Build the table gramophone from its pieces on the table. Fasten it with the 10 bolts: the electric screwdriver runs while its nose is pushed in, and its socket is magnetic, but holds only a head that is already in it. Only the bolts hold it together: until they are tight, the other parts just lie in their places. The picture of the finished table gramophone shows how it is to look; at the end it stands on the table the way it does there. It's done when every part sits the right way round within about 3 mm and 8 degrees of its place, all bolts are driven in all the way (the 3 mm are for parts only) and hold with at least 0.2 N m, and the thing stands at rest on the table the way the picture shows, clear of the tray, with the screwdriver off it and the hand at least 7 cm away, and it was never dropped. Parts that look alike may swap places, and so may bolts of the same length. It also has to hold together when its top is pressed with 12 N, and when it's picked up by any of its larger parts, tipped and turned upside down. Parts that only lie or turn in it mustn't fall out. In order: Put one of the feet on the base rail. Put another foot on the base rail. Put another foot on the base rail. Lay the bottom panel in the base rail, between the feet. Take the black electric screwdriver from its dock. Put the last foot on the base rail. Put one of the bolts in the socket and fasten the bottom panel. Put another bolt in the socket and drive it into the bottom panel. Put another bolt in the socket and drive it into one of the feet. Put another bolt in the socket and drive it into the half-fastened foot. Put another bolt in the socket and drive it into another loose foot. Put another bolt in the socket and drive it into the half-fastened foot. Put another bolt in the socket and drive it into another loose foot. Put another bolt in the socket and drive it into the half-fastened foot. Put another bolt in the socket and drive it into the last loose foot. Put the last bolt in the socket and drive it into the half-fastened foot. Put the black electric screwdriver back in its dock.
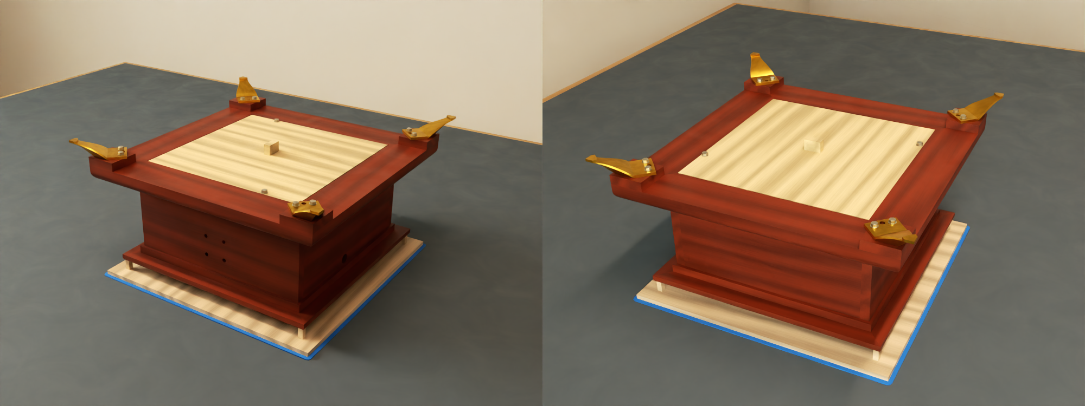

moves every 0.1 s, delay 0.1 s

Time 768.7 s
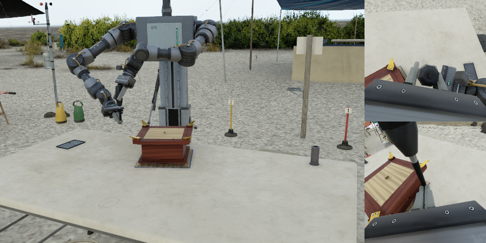C514 R415619716549550428417500443002e340550799 L412587712457581460434501575031e504534736

hold
hold
hold
hold
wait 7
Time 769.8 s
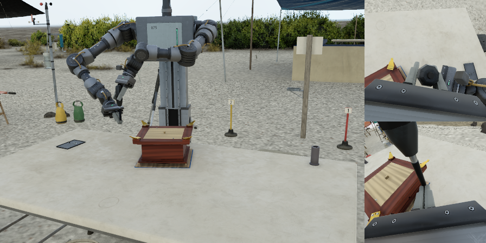C514 R415619716549550428417500443002e340550799 L412587712457581460434501575031e504534736

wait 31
R501499500500500500514
R501499500500500500510
hold
hold
R499501503500500500505 L501498500
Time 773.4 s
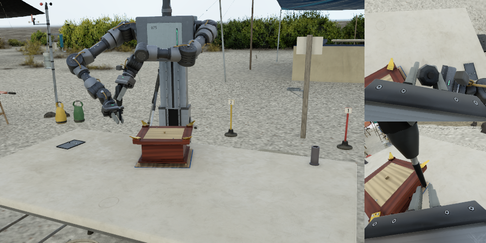C514 R415619715549550428417500444012e340550799 L412588712456581460434501575031e505534736

R496502506 L503496498501501500500
R490505512501500501500 L507494494501503500500
R482509519503500503500 L513496487501507500500
R474513524505499504500e485488513 L521500480500511500500
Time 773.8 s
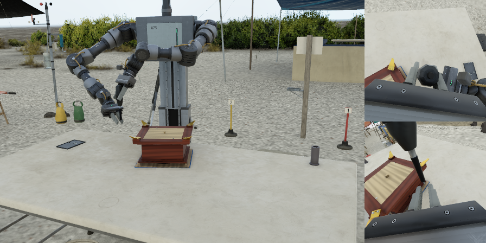C514 R412620719548551429417500444017e338549802 L413586711455581462436500577031e508533735

R465516528508499506500 L528507473500515499500
R461518529511499508500 L533511469500518500500
R458520531512500509500 L534513467500518500500e535496491
R456521531512500510500 L532510468500517501500
